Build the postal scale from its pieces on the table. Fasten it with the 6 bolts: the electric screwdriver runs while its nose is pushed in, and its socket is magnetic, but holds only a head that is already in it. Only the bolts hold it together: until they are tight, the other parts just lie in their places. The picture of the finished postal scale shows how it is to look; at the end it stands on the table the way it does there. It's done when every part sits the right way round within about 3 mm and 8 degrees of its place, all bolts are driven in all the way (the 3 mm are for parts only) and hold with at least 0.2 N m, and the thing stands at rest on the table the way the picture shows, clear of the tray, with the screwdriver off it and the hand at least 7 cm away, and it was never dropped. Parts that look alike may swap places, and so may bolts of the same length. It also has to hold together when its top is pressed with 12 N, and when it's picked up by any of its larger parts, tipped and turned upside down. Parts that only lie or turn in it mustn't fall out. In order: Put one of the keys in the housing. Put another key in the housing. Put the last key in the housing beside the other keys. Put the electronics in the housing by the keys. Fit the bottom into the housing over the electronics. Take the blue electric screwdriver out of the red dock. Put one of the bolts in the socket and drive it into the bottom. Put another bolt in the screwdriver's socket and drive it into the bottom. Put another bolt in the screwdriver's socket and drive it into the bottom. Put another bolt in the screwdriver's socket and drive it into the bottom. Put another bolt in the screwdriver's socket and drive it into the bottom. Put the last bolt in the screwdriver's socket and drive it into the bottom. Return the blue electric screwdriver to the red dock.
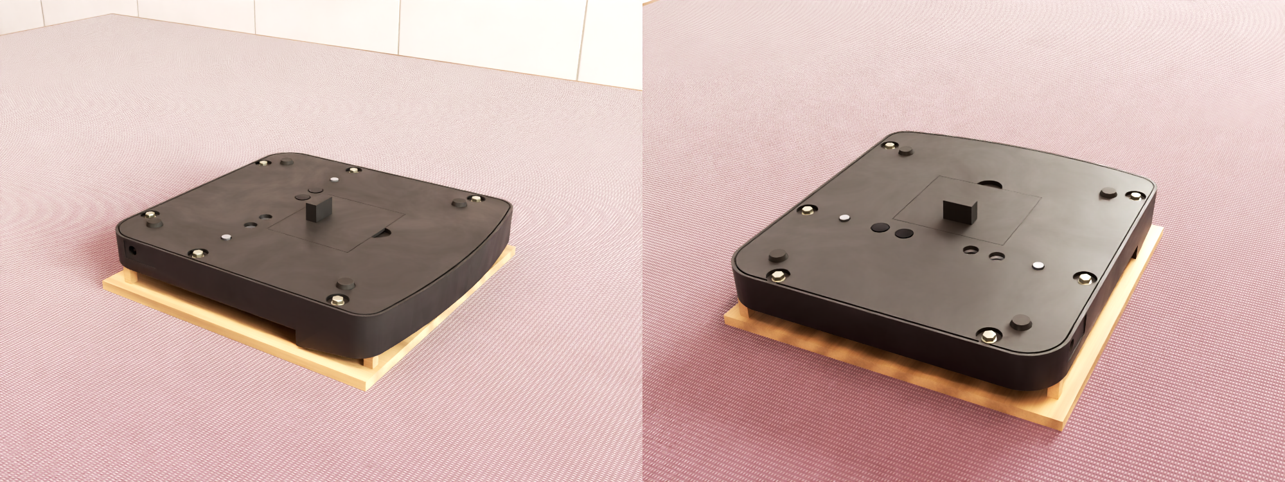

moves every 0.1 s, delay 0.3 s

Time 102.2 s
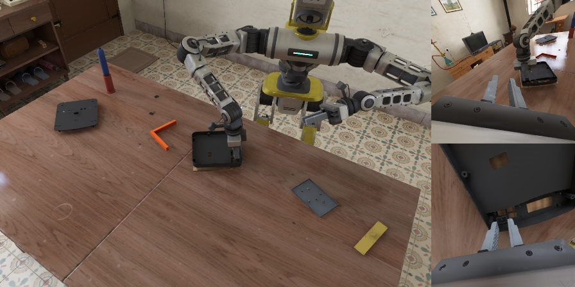C544 R525735474514599501504499600021e479649526 L580680463406522476490550586023e702666493

R499512500
R500509501
R500506501
R500503500
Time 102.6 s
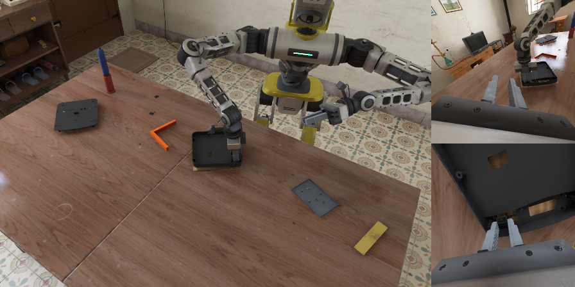C544 R525740474514599501504499600021e479652525 L580680463406522476490550586023e702666493

hold
hold
hold
hold
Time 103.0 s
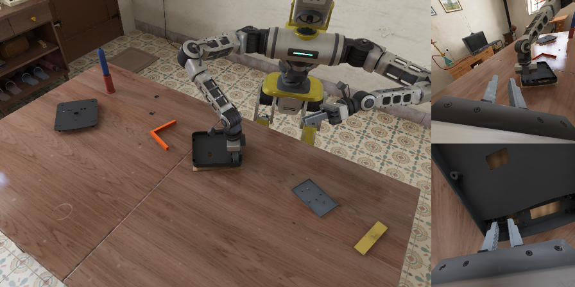C544 R525742474514599501504499600021e479653525 L580680463406522476490550586023e702666493

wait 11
R501501499
hold
hold
hold
hold
hold
